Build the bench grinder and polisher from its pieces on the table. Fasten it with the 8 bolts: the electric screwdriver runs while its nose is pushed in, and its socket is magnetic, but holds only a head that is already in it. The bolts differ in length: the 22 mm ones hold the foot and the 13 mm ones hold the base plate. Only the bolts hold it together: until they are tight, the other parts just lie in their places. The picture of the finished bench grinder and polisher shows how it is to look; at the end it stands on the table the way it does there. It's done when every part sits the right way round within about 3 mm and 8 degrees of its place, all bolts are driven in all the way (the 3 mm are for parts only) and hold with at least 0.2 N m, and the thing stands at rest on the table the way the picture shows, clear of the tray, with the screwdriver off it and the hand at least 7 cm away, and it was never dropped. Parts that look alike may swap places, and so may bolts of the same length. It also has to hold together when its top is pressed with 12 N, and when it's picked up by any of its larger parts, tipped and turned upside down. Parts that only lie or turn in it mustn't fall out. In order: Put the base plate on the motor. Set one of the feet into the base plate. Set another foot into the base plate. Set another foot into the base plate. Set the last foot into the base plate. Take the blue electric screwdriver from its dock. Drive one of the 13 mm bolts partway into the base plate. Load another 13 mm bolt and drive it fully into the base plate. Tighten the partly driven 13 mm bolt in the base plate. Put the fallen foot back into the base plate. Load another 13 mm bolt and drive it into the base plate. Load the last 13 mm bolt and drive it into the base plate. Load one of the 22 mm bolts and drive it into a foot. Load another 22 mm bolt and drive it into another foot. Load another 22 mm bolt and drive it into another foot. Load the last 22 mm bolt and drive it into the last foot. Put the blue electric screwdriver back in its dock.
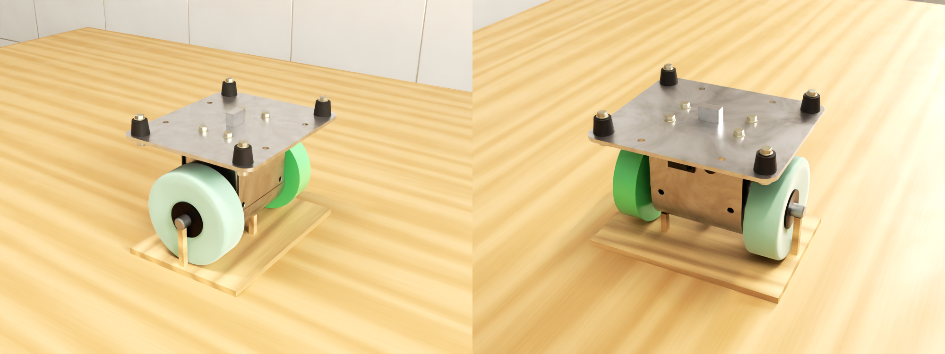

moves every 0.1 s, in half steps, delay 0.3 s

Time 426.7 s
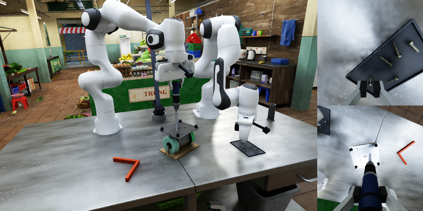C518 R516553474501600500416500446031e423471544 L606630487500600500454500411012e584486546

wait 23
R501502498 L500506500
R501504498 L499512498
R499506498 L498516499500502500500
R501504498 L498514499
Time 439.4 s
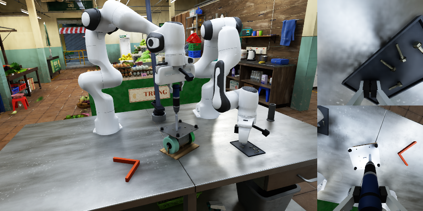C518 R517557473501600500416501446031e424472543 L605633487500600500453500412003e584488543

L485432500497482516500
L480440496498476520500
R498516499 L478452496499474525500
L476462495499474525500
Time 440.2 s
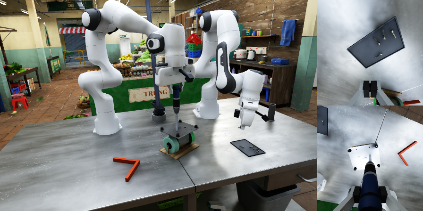C518 R517558473501600500416500446031e424472542 L600612486482598495475490404003e586477563

R500516500 L478468496503476526500
L478468496505476526500
L478466498507476527500
R498516501498500499500 L478468498507478527500
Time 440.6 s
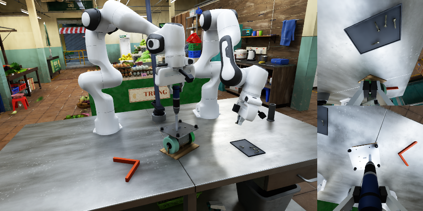C518 R517558473501600500416501446031e424472542 L595605485465593490495488401003e587475568

L478468496507480527500
R498516499 L475464495508482523500
L475462495505486518500
L478470496503494511500
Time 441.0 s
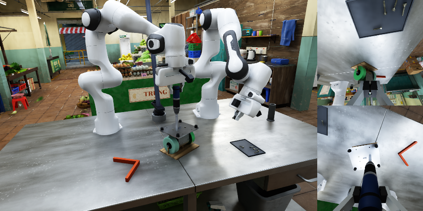C518 R517558473500600500416500446031e424472542 L590598485450586486515493401003e588473572

L484484497
L492492498
hold
hold
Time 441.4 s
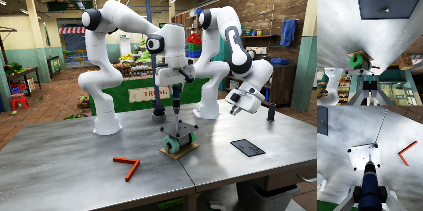C518 R517558473501600500416501446031e424472542 L585591484441579484526500403003e588472576

hold
R498516499
hold
hold
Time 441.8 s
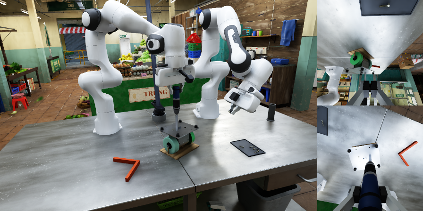C518 R517558473501600500416501446031e424472542 L584590483440579484525500403003e588472577

hold
hold
hold
hold
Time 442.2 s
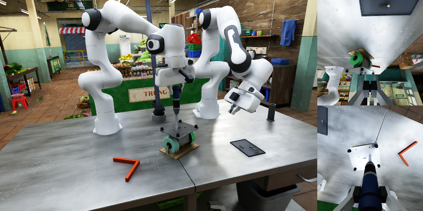C518 R517558473501600500416501446031e424472542 L584590483440579484525500403003e588472577

R500514500
hold
hold
hold
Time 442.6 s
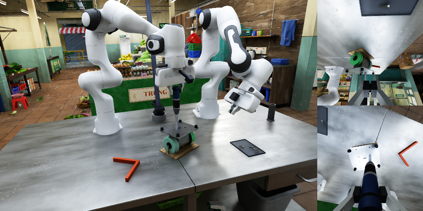C518 R517559473501600500416501446031e424472542 L584590483440579484525500403003e588472577

hold
hold
hold
hold
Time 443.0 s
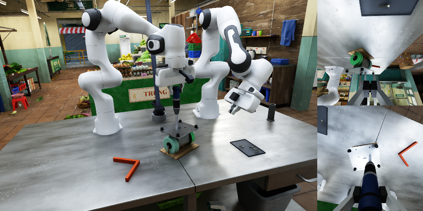C518 R517559473500600500416500445031e424472542 L584590483440579484525500403003e588472577

hold
hold
hold
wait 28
R498510499
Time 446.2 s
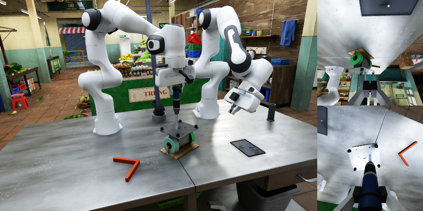C518 R517559473500600500416500446031e424472542 L584590483440579484525500403003e588472577

R498504499
R500492500
R500478500
R502464501499500498500
R513446500500500492500
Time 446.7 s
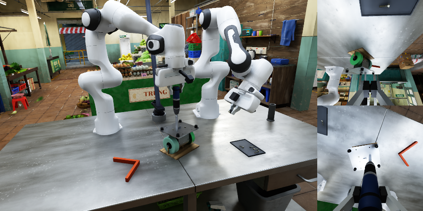C518 R517558473501600500416501446031e424472542 L584590483440579484525500403003e588472577

R527446500505500483500
R540462499507500475500
R548476500510500467500
R554486499510500465500
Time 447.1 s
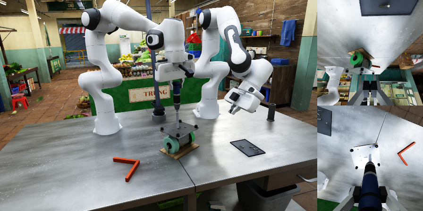C518 R518551473504600500416503446031e423471544 L584590483440579484525500403003e588472577

R553490497508500465500
R552492499508500465500
R552492499509500463500
R552492499509502463500
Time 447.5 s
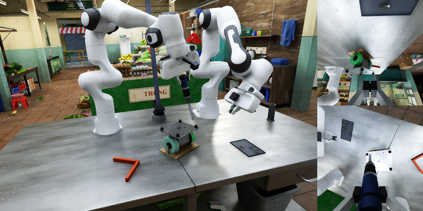C518 R527546473525597506419524446031e423471543 L584590483440579484525500403003e588472577

R553496497508502465500
R552506499509500471500
R547516503506500479500
R532516503
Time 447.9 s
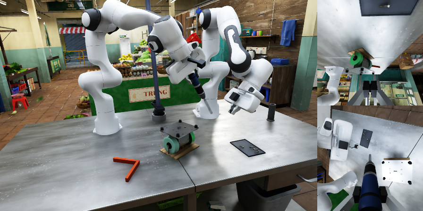C518 R539544473549586513429548449031e425472540 L584590483440579485525500403003e588472577

R518512503
R506506502501500498500
hold
L500498500
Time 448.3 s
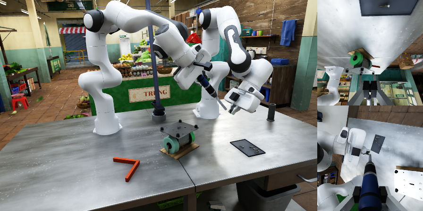C518 R548547474562577516437560451031e429473535 L584590483440579485525500403003e588472577

R500500500
hold
hold
hold
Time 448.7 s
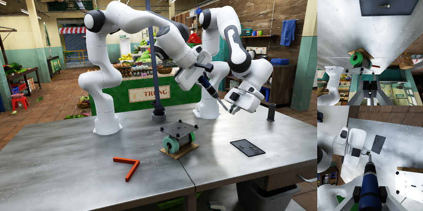C518 R549547474562577516437561451031e429474534 L584590483440579485525500403003e588472577

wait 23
L496498499
L494496500
L492496500
L494498498
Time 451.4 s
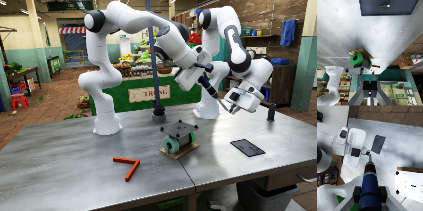C518 R549548474562577516437561451031e429474534 L584590483440579485525500403003e588472577

L496498499
L498496499
L496496499
L496496499
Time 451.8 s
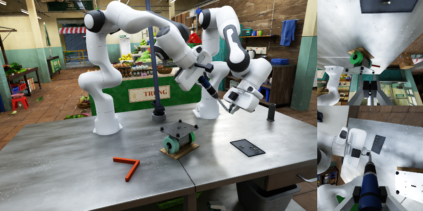C518 R549548474562577516437561451031e429474534 L582589483440579484526500403003e588472578

hold
L498496499
hold
hold
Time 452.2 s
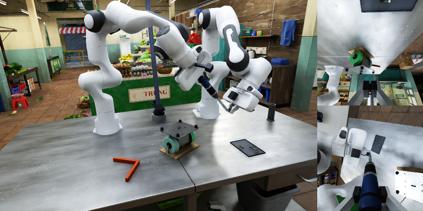C518 R549547474562577516437561451031e429474534 L582588483440579485526500403003e588472578

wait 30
L498500499
L498502499
hold
hold
hold
L500498500
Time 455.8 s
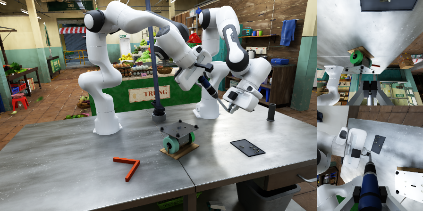C518 R549548474562577516437561451031e429474534 L582588483440579485525500403003e588472578

L500496500
hold
hold
L498498499
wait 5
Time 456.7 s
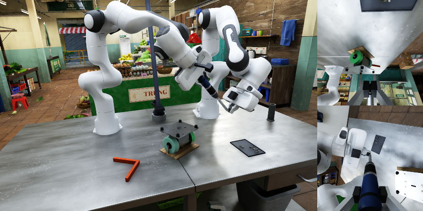C518 R549547474562577516437561451031e429474534 L582588483441579485526500403003e588472578

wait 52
L498496499
hold
L496492499
L494492498
L494490498
L494492498
L494492498
L496494499499500502500
L498496499
